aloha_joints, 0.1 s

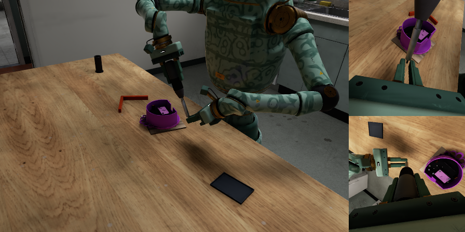R joints 103 6 -95 77 -91 80 9, 481 99 234, -14 40 -91, 55 -73 -41, 37. L joints 24 53 -34 110 104 -58 148, 456 174 91, 27 -75 -61, -94 -34 0, 11. Torso joints 301. Base. Camera 1039 873 649, -50 -70 -52, -82 57 2
[0.427, 0.920, -0.589, 1.918, 1.807, -1.011, 2.581, 0.10, 1.793, 0.104, -1.663, 1.344, -1.589, 1.389, 0.155, 0.34, 0.301, 0.000, 0.000, 0.000]

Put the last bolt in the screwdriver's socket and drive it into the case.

[0.419, 0.939, -0.578, 1.927, 1.825, -1.009, 2.573, 0.16, 1.804, 0.112, -1.658, 1.348, -1.582, 1.400, 0.147, 0.25, 0.301, 0.000, 0.000, 0.000]
